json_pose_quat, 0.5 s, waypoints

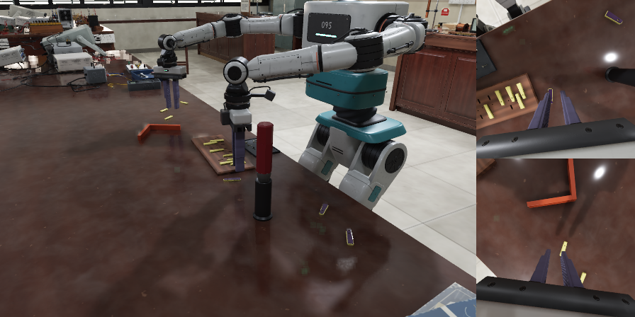R 533 -487 60, -1 1 -100, 66 -75 -1, 27. L 575 172 59, -1 0 -100, 31 95 0, 26. Base. Camera 1023 988 489, -44 -80 -40, -88 48 0
{"right": {"position": [0.533, -0.487, 0.060], "rotation": [0.006, -0.936, -0.351, 0.002], "gripper": 0.027}, "left": {"position": [0.575, 0.172, 0.059], "rotation": [0.006, -0.155, -0.988, 0.001], "gripper": 0.026}, "base": [0.000, 0.000, 0.000]}

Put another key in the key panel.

{"right": {"position": [0.551, -0.499, 0.046], "rotation": [0.003, -0.951, -0.310, -0.001]}, "left": {"position": [0.597, 0.156, 0.044], "rotation": [0.000, -0.198, -0.980, -0.001], "gripper": 0.030}, "base": [0.000, 0.000, 0.001]}
